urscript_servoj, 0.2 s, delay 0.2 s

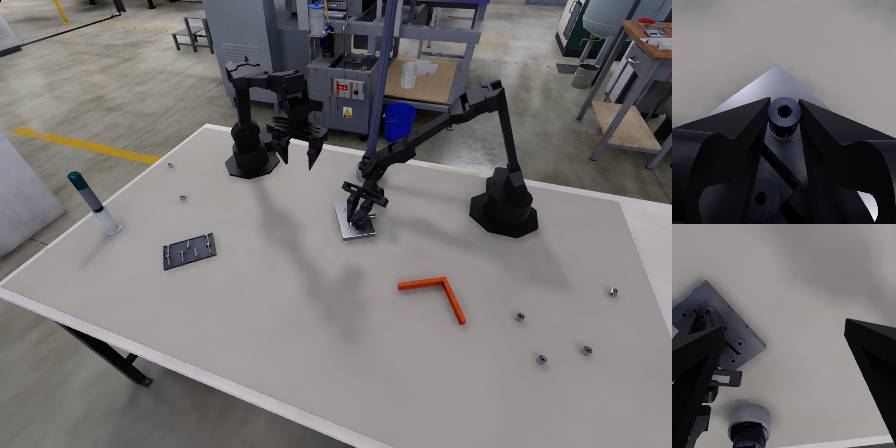R joints 53 23 52 -2 107 56, 337 -111 258, 1 -4 -100, -6 -100 4, 66. L joints 80 27 105 -72 49 116, 285 22 41, 76 -21 -62, -26 -96 0, 15. Camera 967 231 738, -66 -25 -71, -34 94 -2
servoj([0.9291, 0.3938, 0.9078, -0.0343, 1.8693, 0.9736]) # right
rq_move(0) # right
servoj([1.3986, 0.4717, 1.8328, -1.2490, 0.8485, 2.0247]) # left
rq_move(197) # left

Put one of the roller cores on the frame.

servoj([1.3965, 0.4946, 1.8234, -1.2566, 0.8437, 2.0334]) # left
rq_move(213) # left
